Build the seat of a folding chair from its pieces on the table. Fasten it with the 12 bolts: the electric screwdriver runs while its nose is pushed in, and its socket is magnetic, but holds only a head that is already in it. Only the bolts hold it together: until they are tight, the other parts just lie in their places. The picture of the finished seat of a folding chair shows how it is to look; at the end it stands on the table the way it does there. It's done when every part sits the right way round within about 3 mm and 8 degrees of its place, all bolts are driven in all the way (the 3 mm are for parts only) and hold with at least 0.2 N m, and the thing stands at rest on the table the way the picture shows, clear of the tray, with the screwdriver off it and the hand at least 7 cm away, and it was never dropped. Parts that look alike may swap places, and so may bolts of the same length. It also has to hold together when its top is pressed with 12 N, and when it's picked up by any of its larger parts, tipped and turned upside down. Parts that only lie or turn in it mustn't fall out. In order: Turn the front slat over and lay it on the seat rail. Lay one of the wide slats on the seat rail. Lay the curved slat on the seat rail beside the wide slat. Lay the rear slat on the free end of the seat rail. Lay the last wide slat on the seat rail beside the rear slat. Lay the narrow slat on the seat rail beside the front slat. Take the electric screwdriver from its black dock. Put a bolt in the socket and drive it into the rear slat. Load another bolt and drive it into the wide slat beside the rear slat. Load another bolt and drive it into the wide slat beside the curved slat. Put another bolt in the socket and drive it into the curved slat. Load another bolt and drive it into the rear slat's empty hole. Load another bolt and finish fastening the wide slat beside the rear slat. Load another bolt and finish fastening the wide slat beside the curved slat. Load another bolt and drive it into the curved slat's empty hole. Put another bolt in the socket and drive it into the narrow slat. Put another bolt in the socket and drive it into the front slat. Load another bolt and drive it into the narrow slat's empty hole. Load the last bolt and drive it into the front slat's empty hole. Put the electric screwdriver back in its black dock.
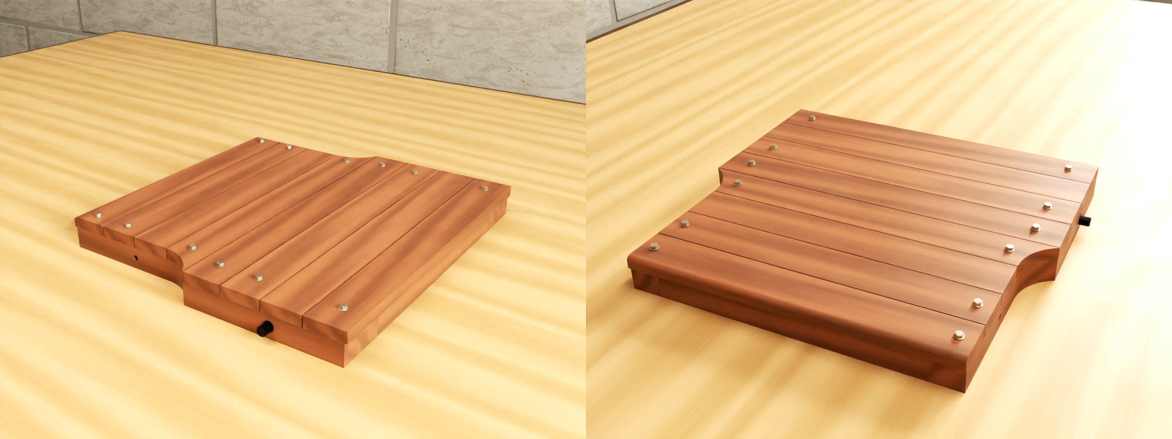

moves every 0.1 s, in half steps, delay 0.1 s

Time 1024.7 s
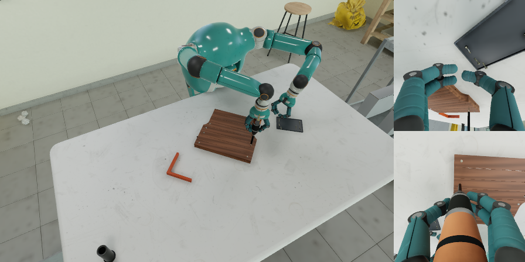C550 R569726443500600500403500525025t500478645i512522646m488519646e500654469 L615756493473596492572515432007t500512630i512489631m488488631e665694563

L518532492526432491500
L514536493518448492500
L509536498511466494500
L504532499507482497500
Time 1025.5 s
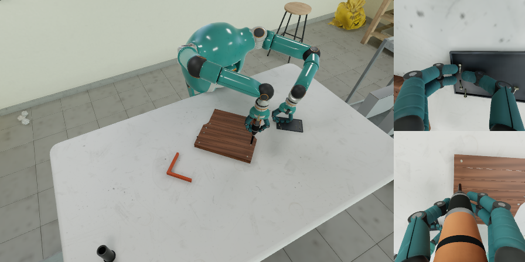C550 R569726443501600500403501525025t500478645i512522646m488519646e500654469 L618767491481598498594518472006t500512629i512489630m488488631e663698558

Li500499501
hold
hold
Lt500502502i500498502
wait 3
Li500498503
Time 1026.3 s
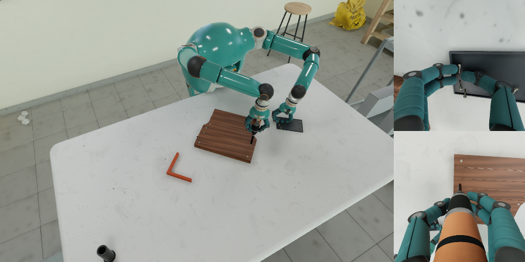C550 R569726443501600500403501525025t500478645i512522646m488519646e500654469 L619767491481598498594518472006t500512628i512489630m488488631e663699558

Lt500503503
hold
Li500497503
Lt500504503
hold
Li500497503
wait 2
Lt500505503i500496503
hold
Li500496504
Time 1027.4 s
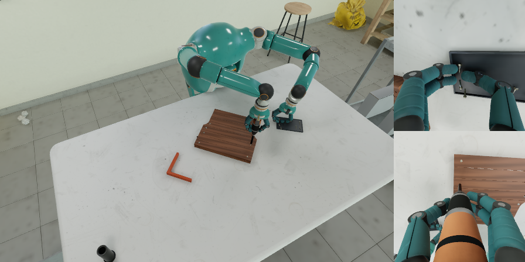C550 R569726443501600500403501525025t500478645i512522646m488519646e500654469 L619767491481598498594518472006t500512629i512489630m488488631e663699558

hold
Lt500505504
hold
hold
Li500495504
Li500495503
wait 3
Li500495503
hold
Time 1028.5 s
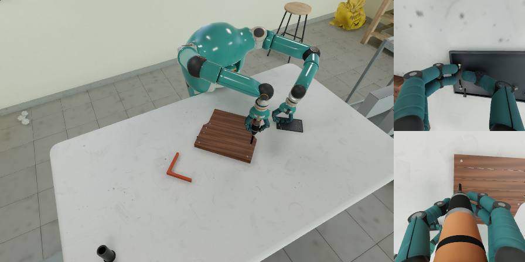C550 R569726443501600500403501525025t500478645i512522646m488519646e500654469 L619767491481598498594518472007t500512629i512489631m488488631e663698558

Li500494503
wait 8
Lt500505504
hold
hold
hold
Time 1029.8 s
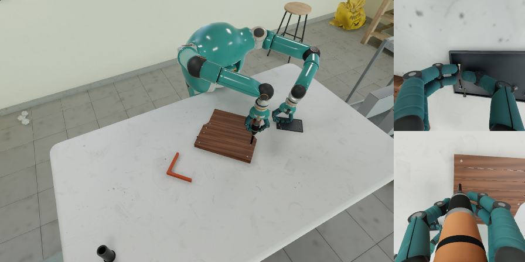C550 R569726443501600500403501525025t500478645i512522646m488519646e500654469 L619767491481598498594518472007t500512629i512488631m488488631e663698558

hold
hold
hold
Lt500506504
hold
hold
Li500495503
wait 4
